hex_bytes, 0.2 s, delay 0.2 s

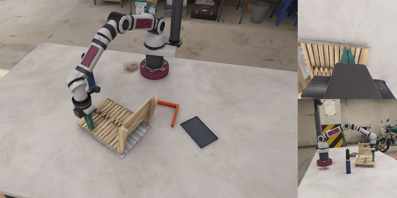R -254 715 558, 0 100 1, -81 0 59, 2. Camera 765, 0 70 71, 100 1 0

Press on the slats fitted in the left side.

800800820800800800EC8
